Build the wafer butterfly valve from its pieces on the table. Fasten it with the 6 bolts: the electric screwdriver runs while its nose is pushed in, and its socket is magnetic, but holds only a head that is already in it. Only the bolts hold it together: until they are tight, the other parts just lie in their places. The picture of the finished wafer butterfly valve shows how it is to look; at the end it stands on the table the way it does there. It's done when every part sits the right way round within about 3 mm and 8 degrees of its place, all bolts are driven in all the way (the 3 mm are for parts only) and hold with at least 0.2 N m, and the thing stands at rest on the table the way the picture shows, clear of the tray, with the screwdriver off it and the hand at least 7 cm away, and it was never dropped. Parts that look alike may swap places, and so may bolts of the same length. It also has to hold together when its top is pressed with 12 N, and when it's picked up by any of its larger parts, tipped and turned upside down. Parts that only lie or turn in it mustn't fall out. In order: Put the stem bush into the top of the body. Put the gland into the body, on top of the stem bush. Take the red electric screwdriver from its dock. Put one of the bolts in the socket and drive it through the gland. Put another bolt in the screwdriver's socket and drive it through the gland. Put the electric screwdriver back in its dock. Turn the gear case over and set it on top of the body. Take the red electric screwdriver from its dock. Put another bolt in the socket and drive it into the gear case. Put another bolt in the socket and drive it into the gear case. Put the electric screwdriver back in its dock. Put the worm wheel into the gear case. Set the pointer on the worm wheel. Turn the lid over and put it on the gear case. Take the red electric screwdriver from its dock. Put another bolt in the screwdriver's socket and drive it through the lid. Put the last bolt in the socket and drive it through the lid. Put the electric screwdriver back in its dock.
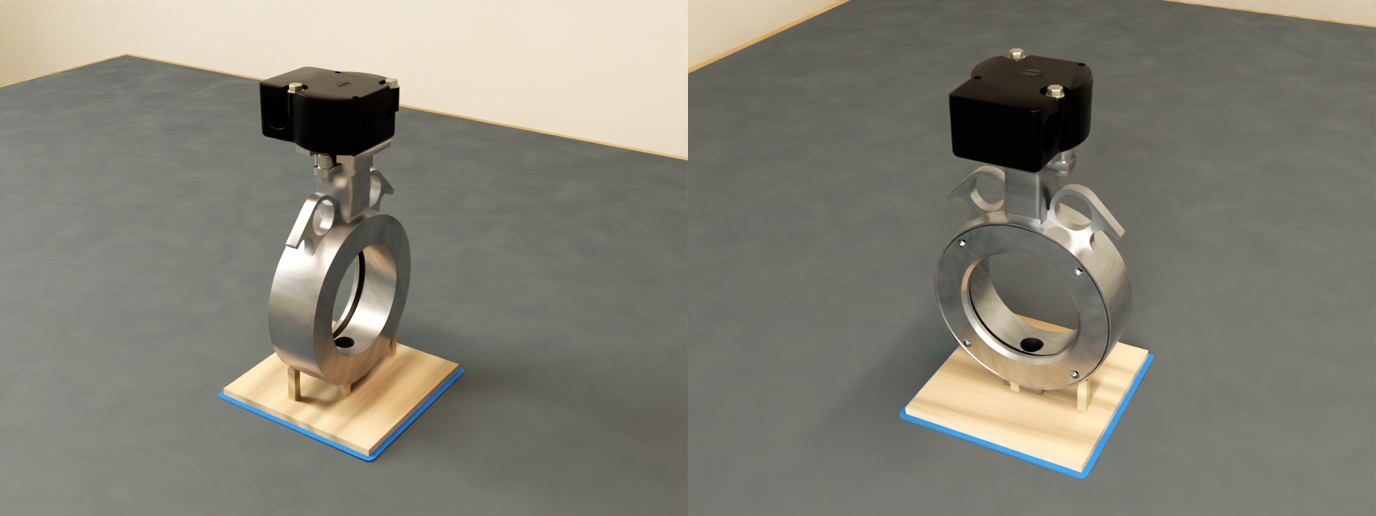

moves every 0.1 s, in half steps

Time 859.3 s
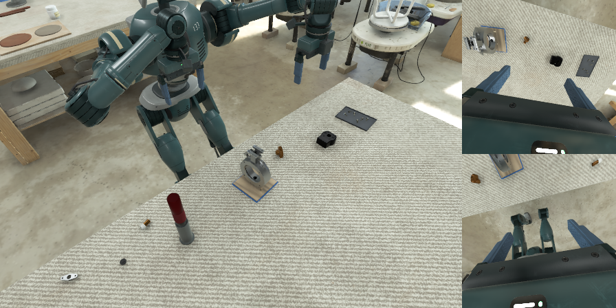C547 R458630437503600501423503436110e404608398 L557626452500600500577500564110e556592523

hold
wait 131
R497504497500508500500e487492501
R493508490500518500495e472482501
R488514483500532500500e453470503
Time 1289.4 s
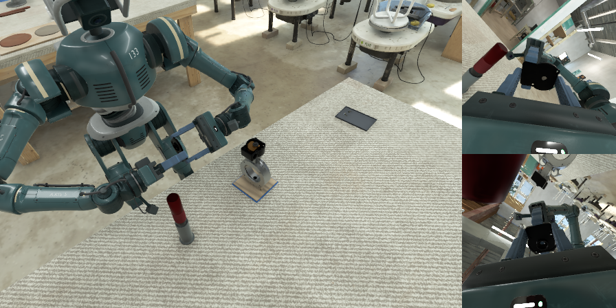C547 R461643387580499560463577551050e343635353 L457640388422500438453433558068e503663495

R500500500500500500512
hold
hold
R497500499
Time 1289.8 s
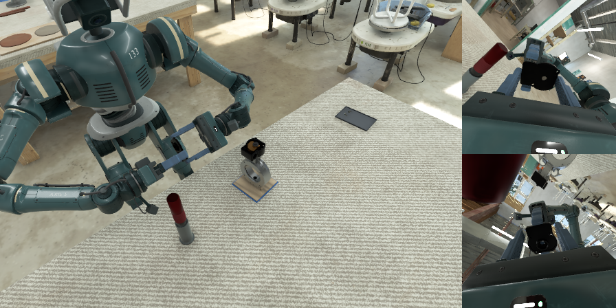C547 R461643387580499560463577551062e343635353 L457640388422500438453433558068e503663495

R493500494 L503500503
R489500490501500502500 L510500507499500498500
R491504484503500507500 L516502511496502491500
R502508484506500519500 L523504512493502479500
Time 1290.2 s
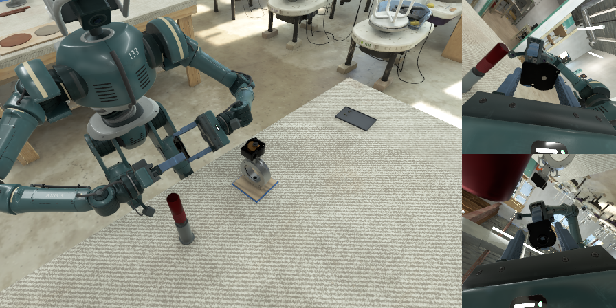C547 R459644385580500560461576552062e341634353 L459640389421502438452436559068e504662496

R524512489508502534500 L530506513488504464500
R543514498510504542500 L534508513486506454500
R554514502510506548500 L539510513484508448500
R556516503511508550500 L539510513483510446500
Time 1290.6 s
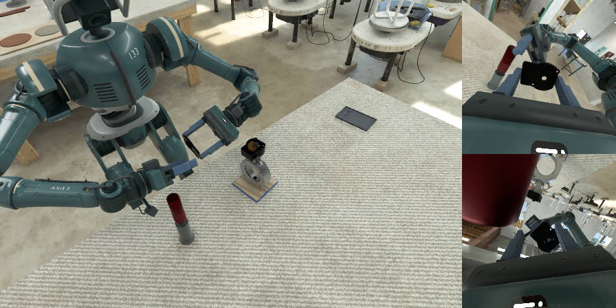C547 R467647384579520558442557559062e351623351 L466642392423521440437461567068e508656497

R554516504511512550500 L539510513483512446500
R553518505511514550500e575418511 L538510512484516448500
R548522509509516549500 L537510514485518447500
R541530514508518547500 L540508515485520447500
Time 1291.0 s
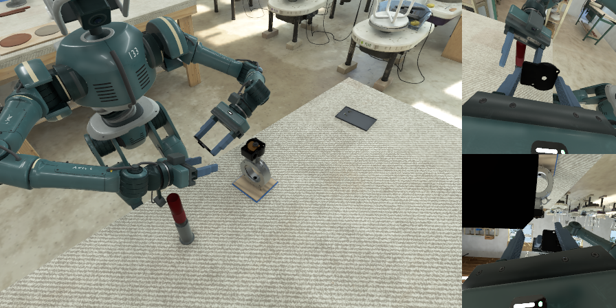C547 R479651385572544554432527568062e368606353 L474645395429544445437497578068e512649496

R534534518507520545500 L540508515488524448500
R527532516505520537500 L539508513489526450500
R517524514503516527500 L540508515489528450500
R509514509503508516500 L541508514490532452500
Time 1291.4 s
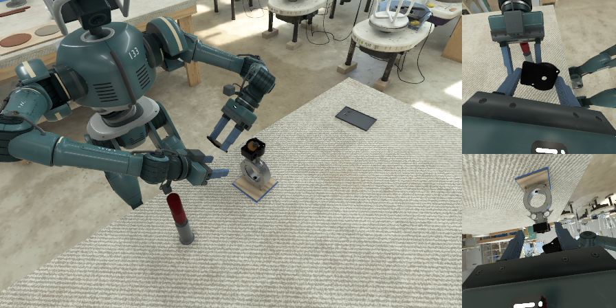C547 R485658389564561547438505578062e381596359 L483647399441565452459526587068e514642494

R504504505501504506500 L541508514492534453500
L541508514495536454500
R500500500 L541506514496536456500
L541506514497538458500
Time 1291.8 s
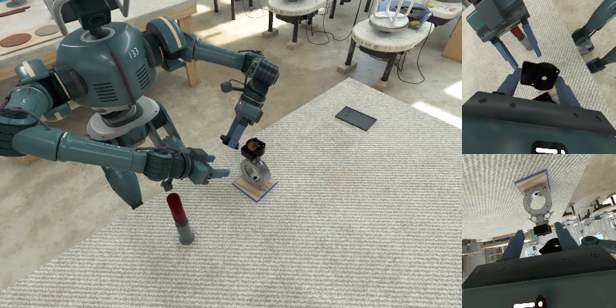C547 R486659389563563546439503579062e383595360 L493649402455581463495539592068e516636490

L541506514499540459500
L541506514502542460500
L541504514503544462500
L540504515504544465500
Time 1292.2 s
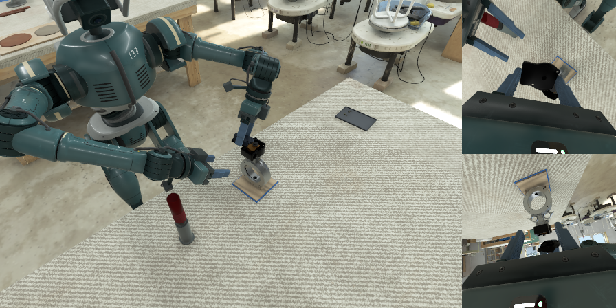C547 R486659389563563546439503579062e382595360 L502650406472593475537534587068e516631487

L538506516506542469500e505464496
L532510514506538473500
L525518511504526481500
L513524505503516488500
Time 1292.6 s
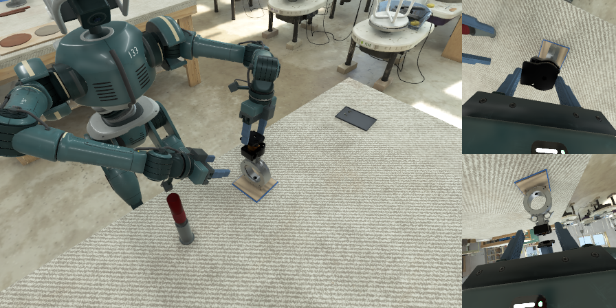C547 R486659389563563546439503579062e383594360 L510653409485598485565521574068e517626486

L505520502
L502512499
L500506500
hold
